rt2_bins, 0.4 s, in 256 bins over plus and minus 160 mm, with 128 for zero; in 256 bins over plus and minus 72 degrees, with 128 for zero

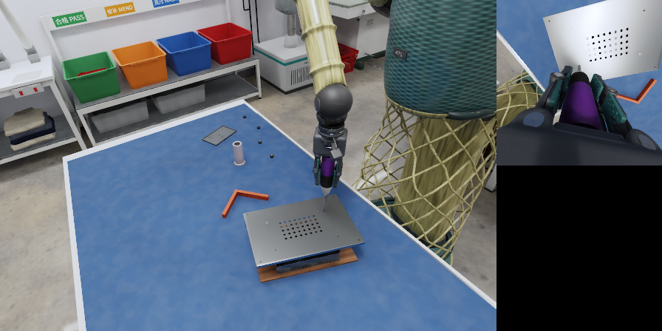R 580 223 233, 1 0 -100, 80 -60 0, 34. Base. Camera 971 819 831, -21 -76 -61, -94 33 -9

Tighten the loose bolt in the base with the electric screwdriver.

0 128 128 128 128 128 128 199 128 128 128
